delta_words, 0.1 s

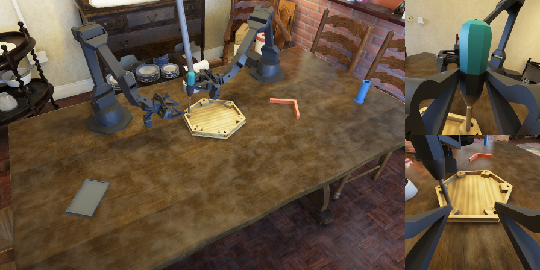R -101 748 1028, 80 48 36, 41 0 -91, 66. L -49 679 1113, -88 0 -47, -47 -8 88, 34. Camera 1619, 0 66 75, 100 0 0

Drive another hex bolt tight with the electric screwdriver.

R close 1 L right 12 down 2 near 7 tipaway 3 tipleft 5 close 10
